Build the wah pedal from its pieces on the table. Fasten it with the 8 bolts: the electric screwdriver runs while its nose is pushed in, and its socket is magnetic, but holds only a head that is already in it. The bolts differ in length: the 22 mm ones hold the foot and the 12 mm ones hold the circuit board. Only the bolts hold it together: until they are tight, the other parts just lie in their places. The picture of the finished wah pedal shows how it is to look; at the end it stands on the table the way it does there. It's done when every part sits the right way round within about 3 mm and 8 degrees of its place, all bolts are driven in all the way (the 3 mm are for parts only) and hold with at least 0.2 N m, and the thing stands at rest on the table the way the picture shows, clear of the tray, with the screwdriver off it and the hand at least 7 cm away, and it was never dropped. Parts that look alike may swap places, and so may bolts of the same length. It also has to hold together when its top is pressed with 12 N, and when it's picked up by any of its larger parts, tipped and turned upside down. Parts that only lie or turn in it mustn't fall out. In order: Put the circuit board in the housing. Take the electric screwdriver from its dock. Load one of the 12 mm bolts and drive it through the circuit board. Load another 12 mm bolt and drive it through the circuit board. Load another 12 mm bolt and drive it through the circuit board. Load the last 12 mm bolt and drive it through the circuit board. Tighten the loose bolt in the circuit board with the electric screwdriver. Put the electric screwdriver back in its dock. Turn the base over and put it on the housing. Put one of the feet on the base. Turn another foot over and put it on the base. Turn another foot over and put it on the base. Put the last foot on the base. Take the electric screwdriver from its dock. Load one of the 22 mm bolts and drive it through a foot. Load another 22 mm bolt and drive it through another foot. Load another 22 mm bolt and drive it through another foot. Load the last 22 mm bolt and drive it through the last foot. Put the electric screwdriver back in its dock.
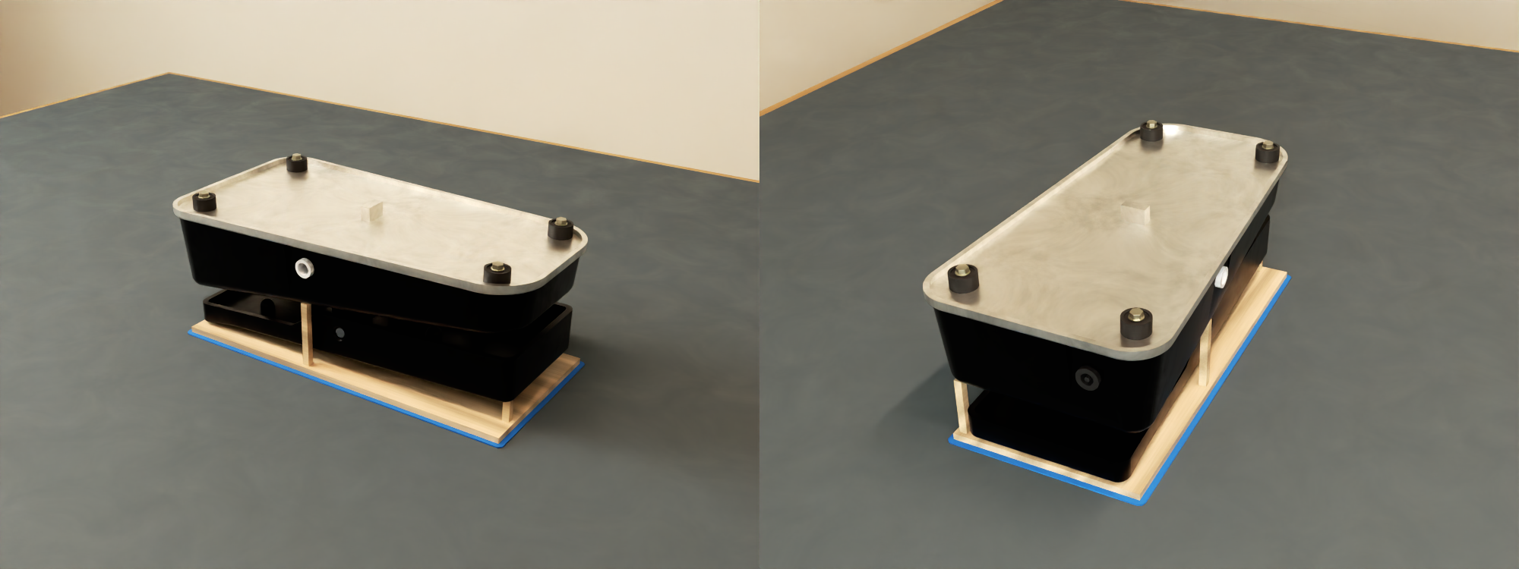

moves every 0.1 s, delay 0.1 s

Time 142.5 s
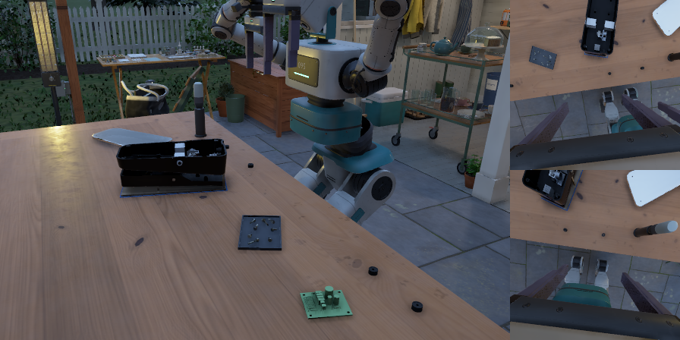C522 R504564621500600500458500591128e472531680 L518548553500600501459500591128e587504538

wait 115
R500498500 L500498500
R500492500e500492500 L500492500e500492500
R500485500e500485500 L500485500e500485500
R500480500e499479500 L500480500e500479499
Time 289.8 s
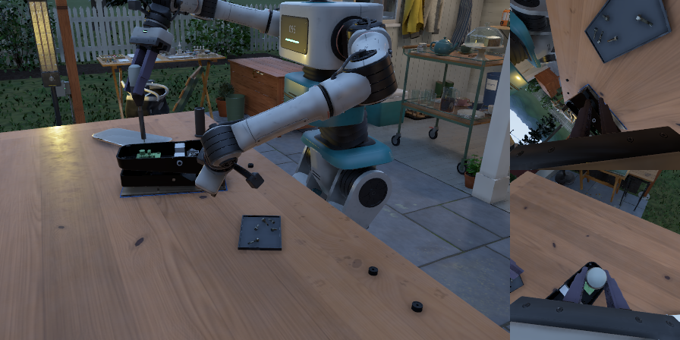C522 R415566538465587464430502572037e458513635 L480607485493564576463569438018e553536448

R493517506 L520510486487492476500
R498515502500501501500 L521510486487492476500
R501510501 L522510487487492477500
L524511489486492477500e491490502
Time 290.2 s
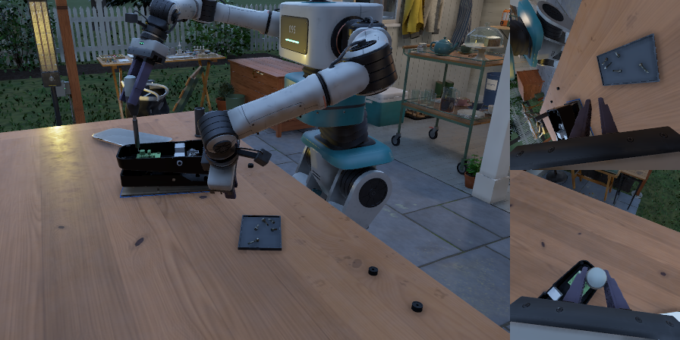C522 R413572540463586466432500574037e457514636 L487611480507576564492564424018e552533448

L525511489486491477500
L524510489486490478500
L525512489486490478500
L525512490485490479500
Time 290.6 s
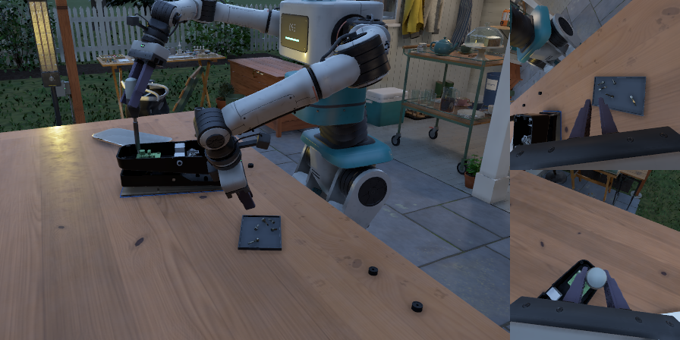C522 R413573540462586466433500574037e457514636 L499617474529583548526541413018e547530449

L523513492485490481500
L521513494486490482500
L518513495488490484500
L514511496490491487500
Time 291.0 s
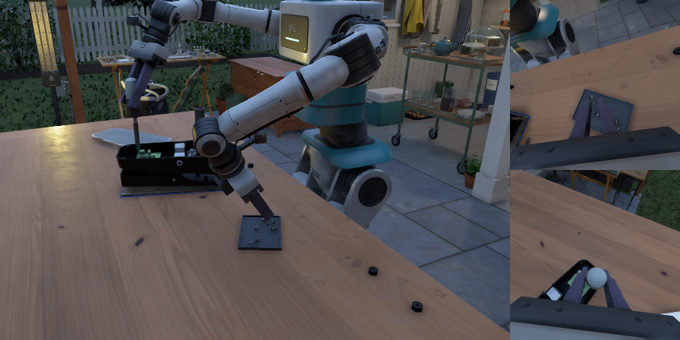C522 R413573540462586466433500574037e457514636 L508622471545582537546515412018e543530451

R500499500 L509507498494495493500e497507501
hold
hold
L499499500500500500500
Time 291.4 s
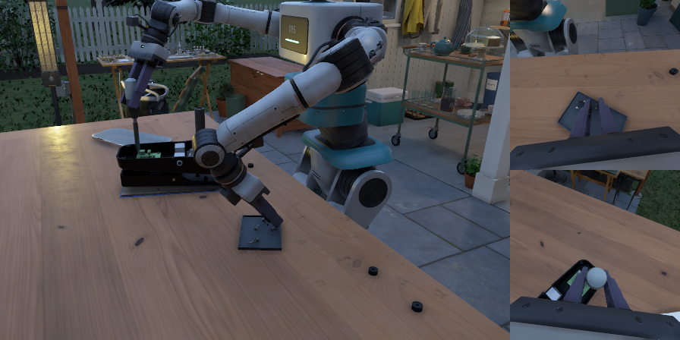C522 R413574540463586466433500574037e457515636 L512625470551579533554500416018e542533451

L500500500
hold
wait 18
R501500501
R501501501
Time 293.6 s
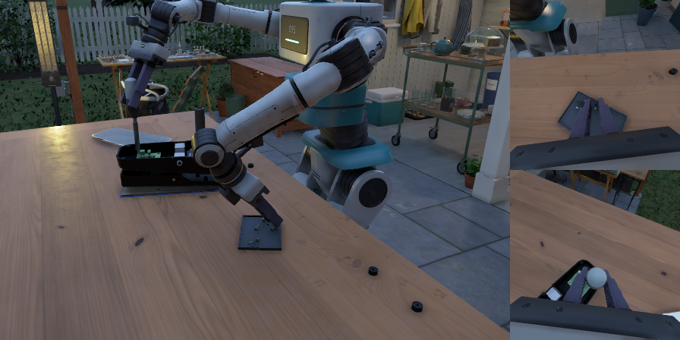C522 R413573540462586466433500574037e457515636 L512625470551579533554500416018e541533451

R500503501
R500503501
R500504501
R500506500
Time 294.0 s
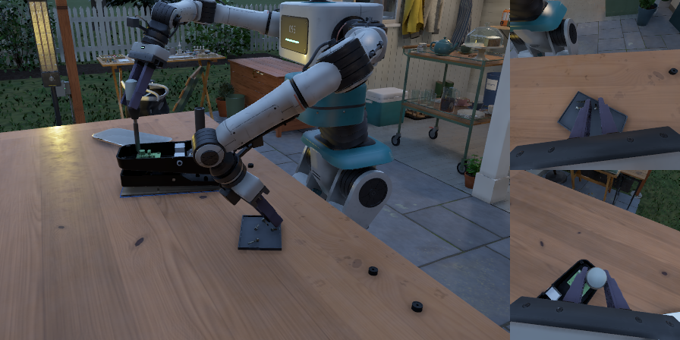C522 R413574540462586465433500574037e457515637 L512625470551579533554500416018e541533451

R500507501
R500507501
hold
hold
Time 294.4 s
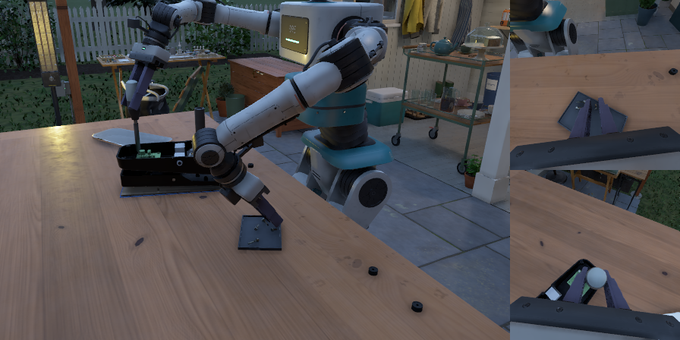C522 R413575540462586465432500574037e457516637 L512625470551579533554500416018e541533451

hold
hold
R500501500500500500500
hold
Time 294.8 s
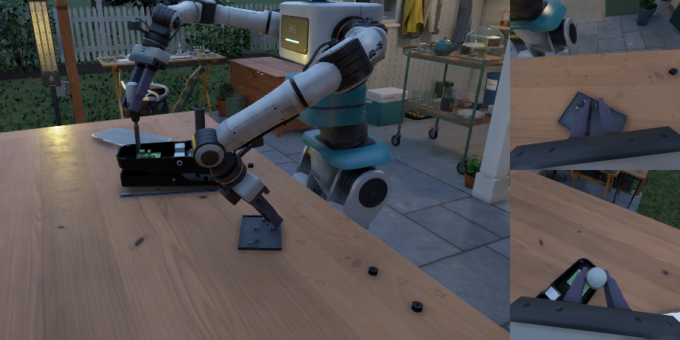C522 R413576540463586466432500574037e457516637 L512625470551579533554500416018e541533451

hold
hold
hold
hold
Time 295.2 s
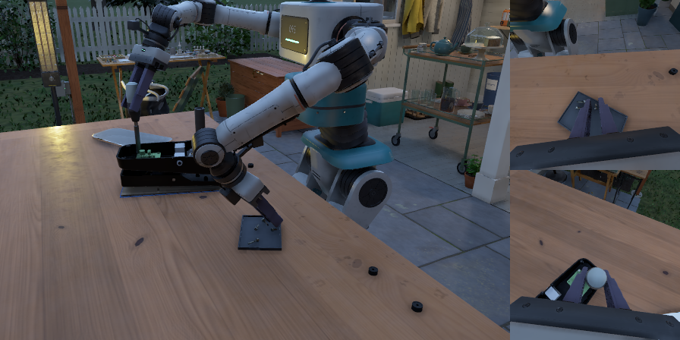C522 R413576540463586466432500574037e457516637 L512625470551579533554500416018e541533451

hold
hold
hold
hold
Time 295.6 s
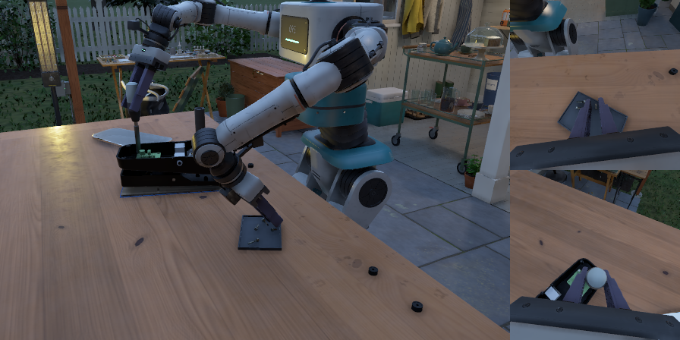C522 R413576540463586466432500574037e457516637 L512625470551579533554500416018e541533451

hold
hold
hold
hold
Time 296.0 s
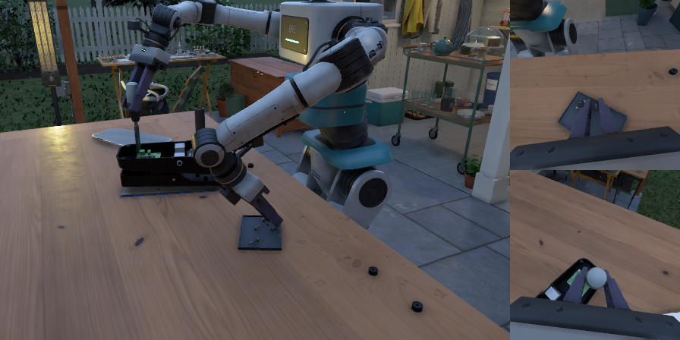C522 R413576540463586466432500574037e457516637 L512625470551579533554500416018e541533451

hold
hold
hold
hold
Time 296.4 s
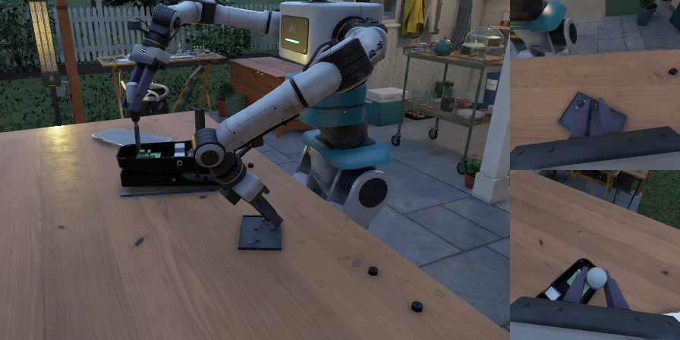C522 R413576540463586466432500574037e457516637 L512625470551579533554500416018e541533451

hold
hold
hold
hold
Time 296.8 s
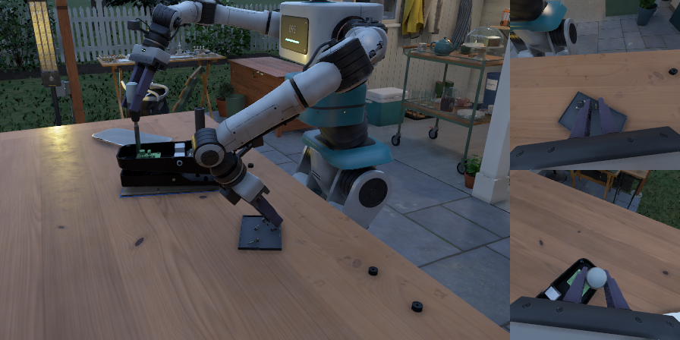C522 R413576540463586466432500574037e457516637 L512625470551579533554500416018e541533451

hold
hold
hold
hold
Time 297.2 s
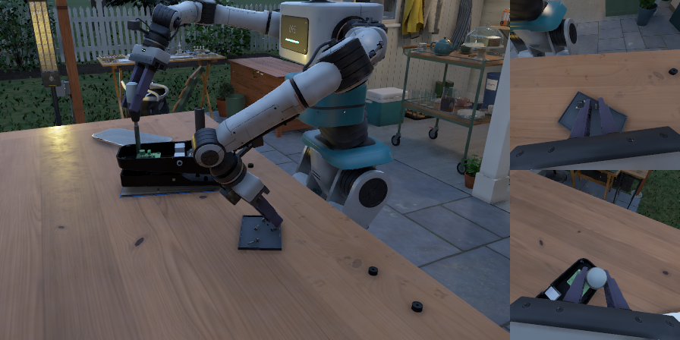C522 R413576540463586466432500574037e457516637 L512625470551579533554500416018e541533451

hold
hold
hold
hold
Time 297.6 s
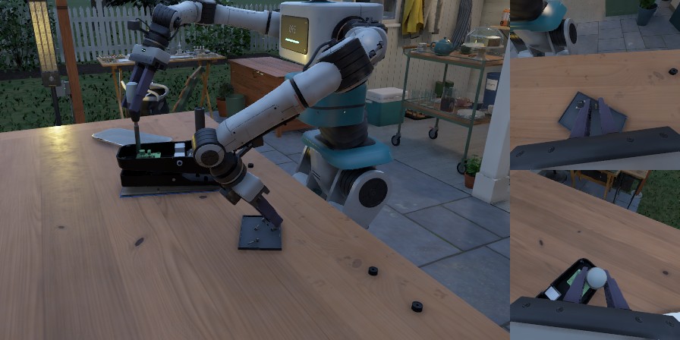C522 R413576540463586466432500574037e457516637 L512625470551579533554500416018e541533451

hold
hold
hold
hold
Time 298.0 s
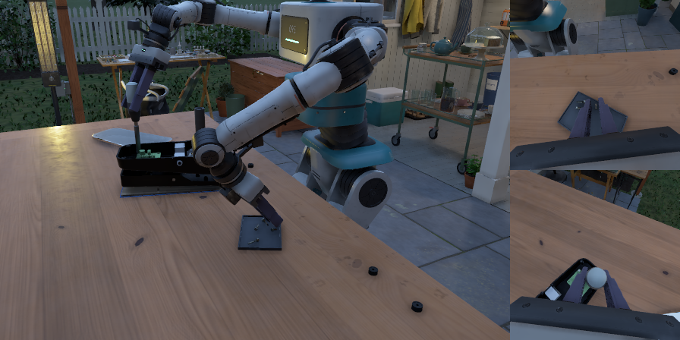C522 R413576540463586466432500574037e457516637 L512625470551579533554500416018e541533451

hold
hold
hold
hold
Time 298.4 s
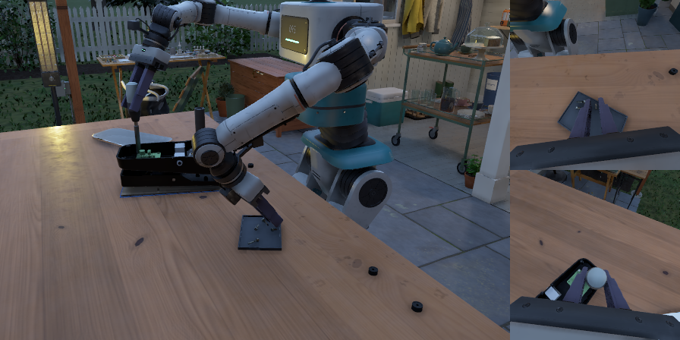C522 R413576540463586466432500574037e457516637 L512625470551579533554500416018e541533451

hold
hold
hold
R499503500 L500502500
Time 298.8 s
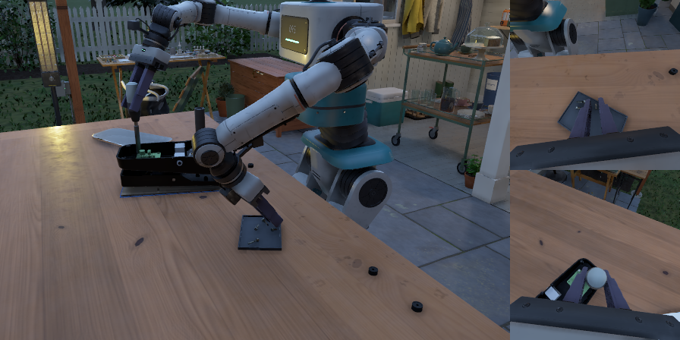C522 R413576540463586466432500574037e457516637 L512625470551579533554500416018e541533451

R499505500 L500505500
R500506500 L499508500
R500506499 L499510500
L499509500
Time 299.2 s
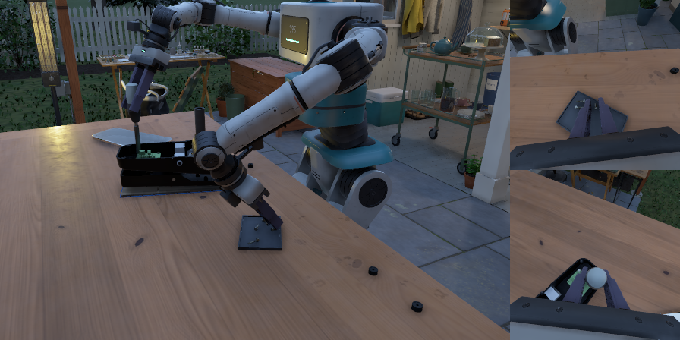C522 R413577540463586466432500574037e457516637 L512627470551579533554500416018e541534452

R500505500 L500506499
L500503499
hold
hold
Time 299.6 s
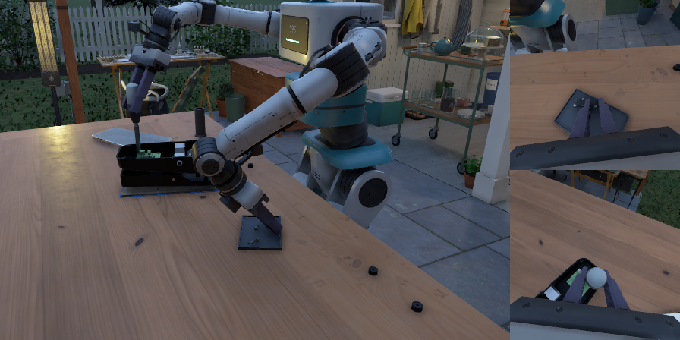C522 R413577540462586466432500574037e457517637 L512629470551579533554500416018e540535452

L499500500500500500482
hold
hold
hold
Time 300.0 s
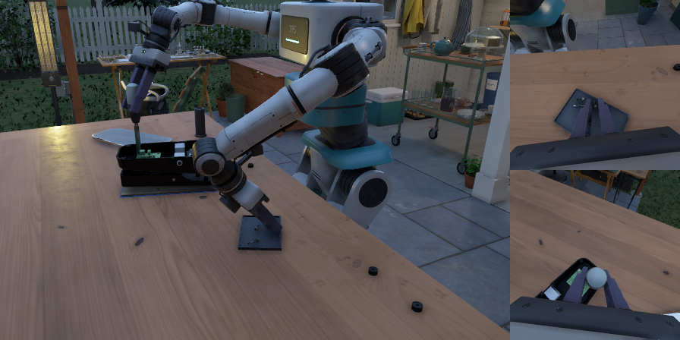C522 R413577540462586466432500574037e457517637 L512629470551579533554500416008e540535452

hold
hold
hold
R500504500
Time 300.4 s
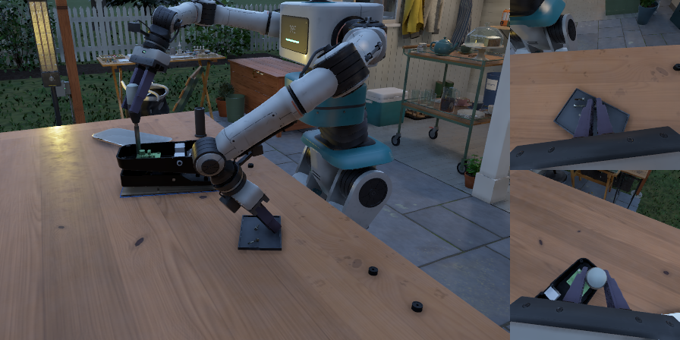C522 R413577540462586466432500574037e457517637 L512629470551579533554500416008e540535452

hold
R500505500
hold
R500505500
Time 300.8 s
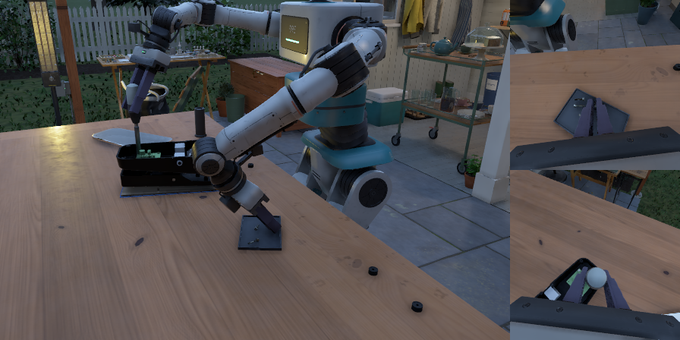C522 R413577540462586466432500574037e457517637 L512629470551579533554500416008e540535452

L500500500
L500498500
L500495499
L498492497
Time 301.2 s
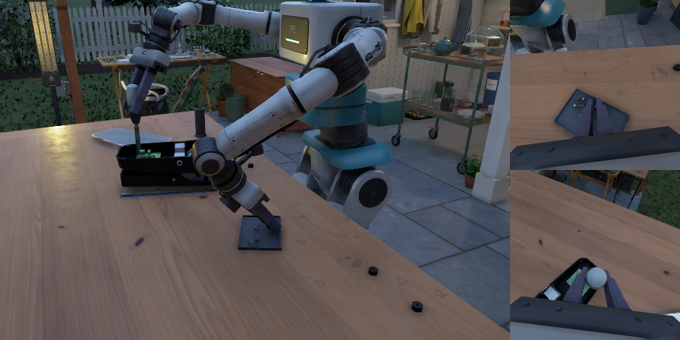C522 R413578540462586466432500574037e457517637 L512629470551579533554500416008e540535452

L494492494
L489496491
L488501490
L491506493
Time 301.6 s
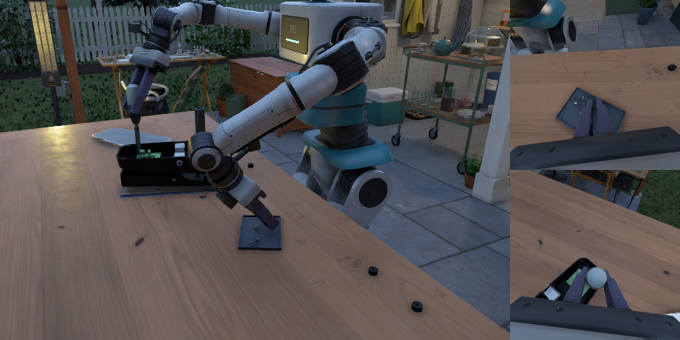C522 R413578540462586466433500574037e457517637 L509626467551579533554501416008e537535453

R500504500 L495508496
L498508498
R500505500 L499506499500500500514
L499503500500500500505
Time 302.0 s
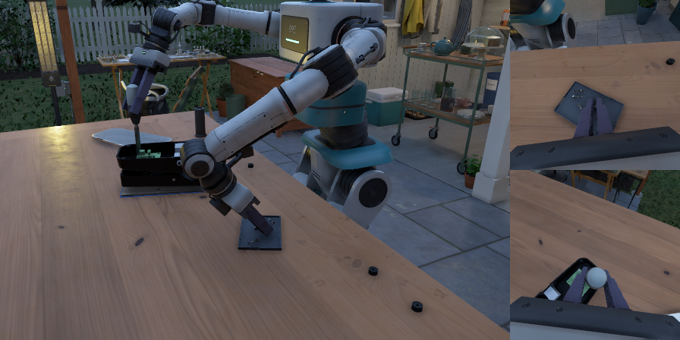C522 R413578540462586465432500574037e457517637 L507629465551579533554500416008e535537454

R500505500
R500505500
hold
hold
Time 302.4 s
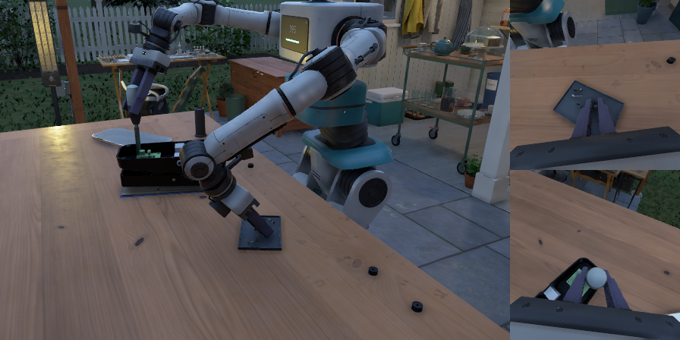C522 R413578540462586466432500574037e457517637 L507630465551579533554500416013e535537455

hold
R499505500
hold
hold
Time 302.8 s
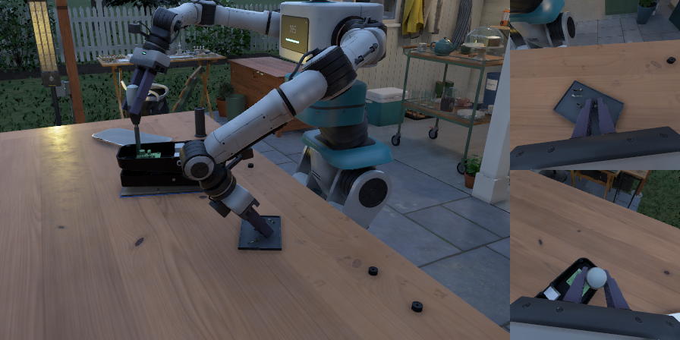C522 R413578540463586465432500574037e457517637 L507630465551579533554500416013e535537455

L500500500
L499497500
L499493500
L499490501
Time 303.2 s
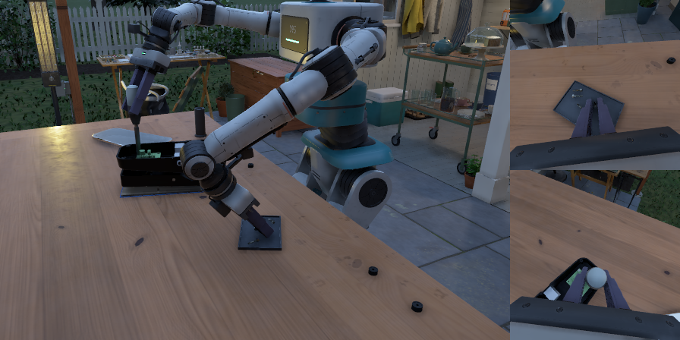C522 R413578540463586466432500574037e457517637 L507629465551579533554500416013e535537454

L500489500500500500531
L500490499
L500493500
hold
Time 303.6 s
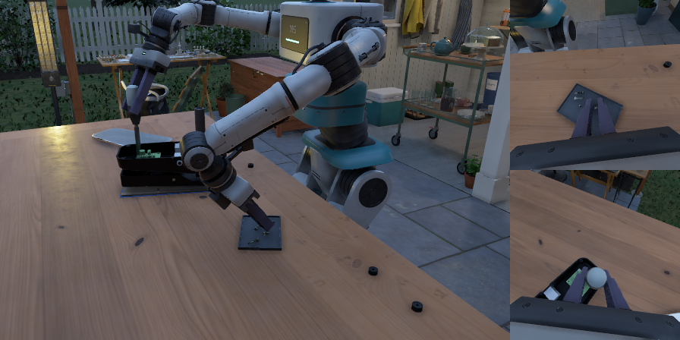C522 R413578540463586466432500574037e457517637 L507625465551579533554500416013e537535454

hold
hold
hold
hold
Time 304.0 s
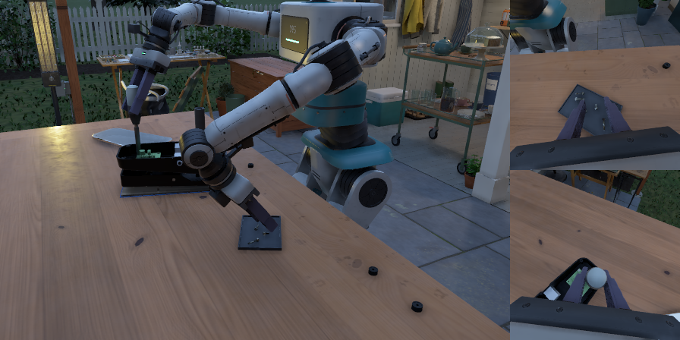C522 R413578540463586466432500574037e457517637 L507624465551579533554500416044e537534453

hold
hold
hold
hold
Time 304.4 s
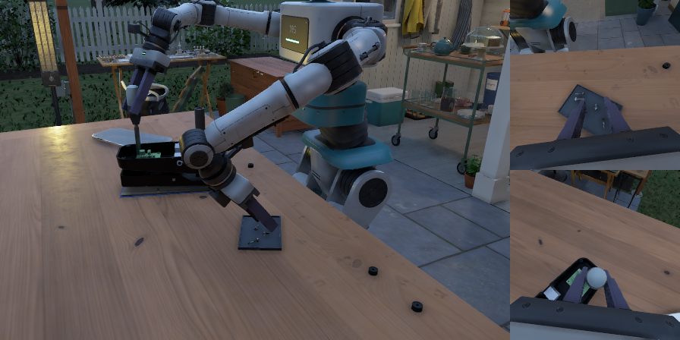C522 R413578540463586466432500574037e457517637 L507624465551579533554500416044e537534453

hold
hold
hold
hold
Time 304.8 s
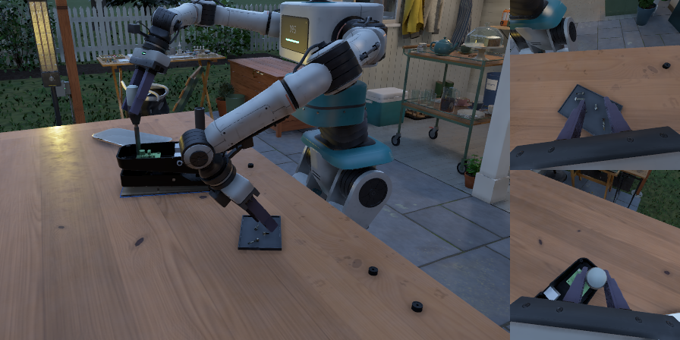C522 R413578540463586466432500574037e457517637 L507624465551579533554500416044e537534453

hold
hold
hold
hold
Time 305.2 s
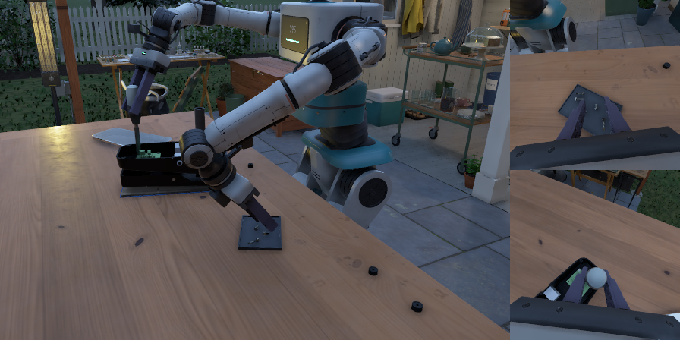C522 R413578540463586466432500574037e457517637 L507624465551579533554500416044e537534453

hold
hold
hold
hold
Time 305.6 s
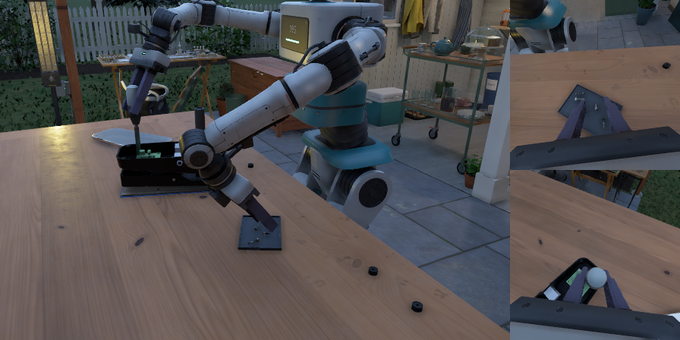C522 R413578540463586466432500574037e457517637 L507624465551579533554500416044e537534453

hold
hold
hold
hold
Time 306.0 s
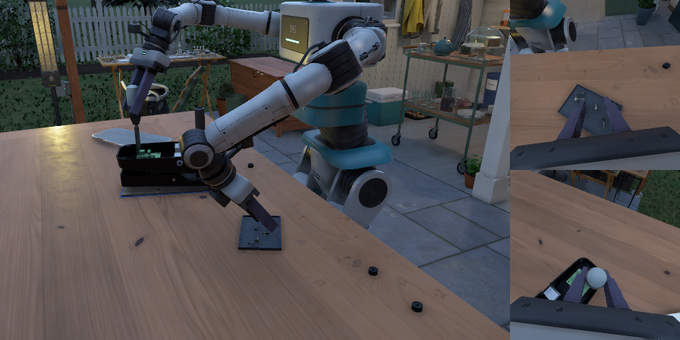C522 R413578540463586466432500574037e457517637 L507624465551579533554500416044e537534453

hold
hold
hold
hold
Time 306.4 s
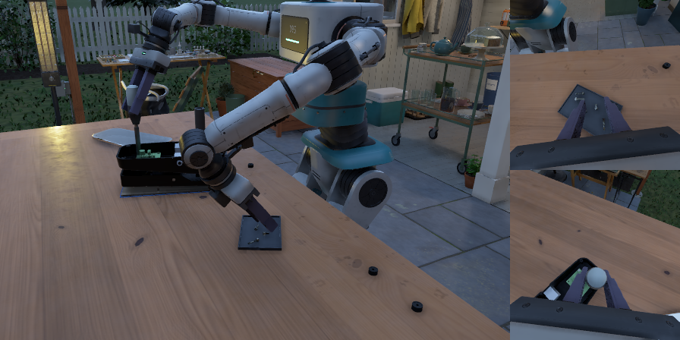C522 R413578540463586466432500574037e457517637 L507624465551579533554500416044e537534453

R500503500
R499499500 L499500499500500500473
R499498500 L500500498499500501500
R499499499 L500500498497500504500
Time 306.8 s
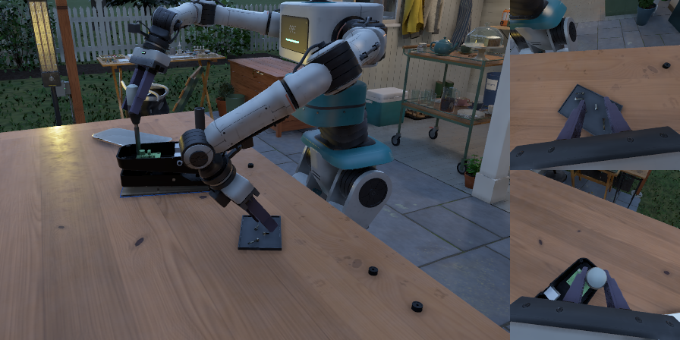C522 R413578540463586466432500574037e457517637 L507624465551579533554500416044e537534453

R500497499 L500500498494500507500
R500493500 L501499498492501511500
R500487500 L503499498490501515500
R500481500 L504500499488501519500
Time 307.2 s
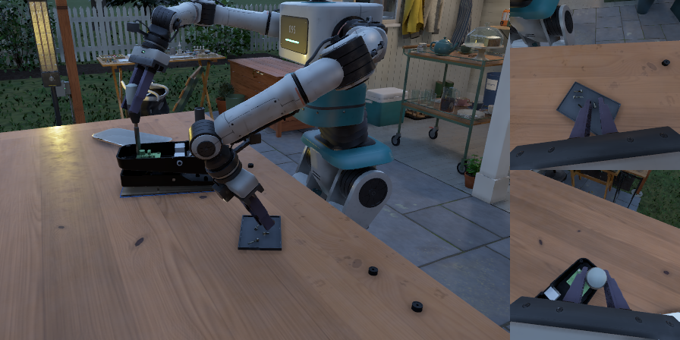C522 R413577540463586466432500574037e457516636 L507624464541588524553499415017e549529449

R501481500 L503502501488502520500
R500482499 L502504503489503520500
R499487500 L502505504490504518500
L502506505491504516500
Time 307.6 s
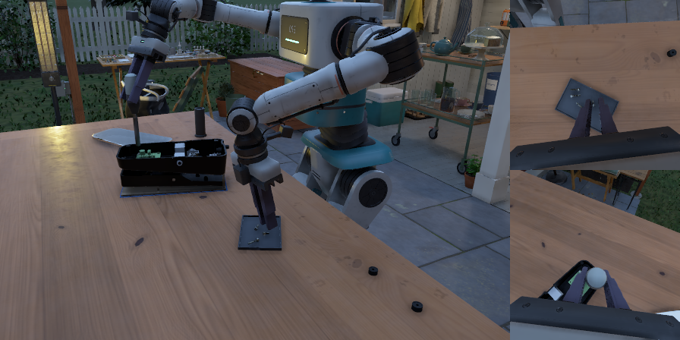C522 R413570540463586466432500574037e458513636 L508625464516598508551499414017e565528446

L501504504494502511500
hold
hold
hold
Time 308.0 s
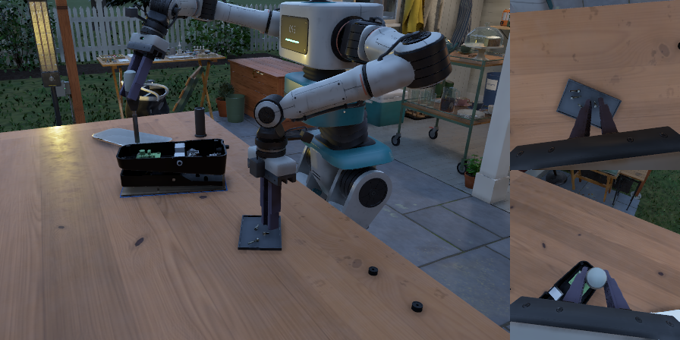C522 R413568540463586466433500574037e458513636 L509626466499600499548499412017e575530446

hold
L500500500
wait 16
L500501500
L500503500
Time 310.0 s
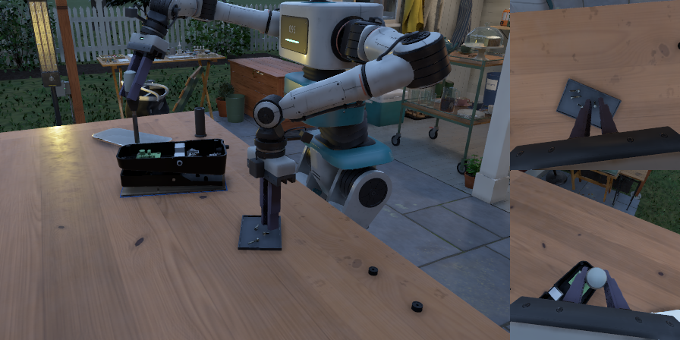C522 R413568540463586466433500574037e458513636 L508626465500600499548499412017e575530446

L501506500
L501510500
L501512501
L500509501
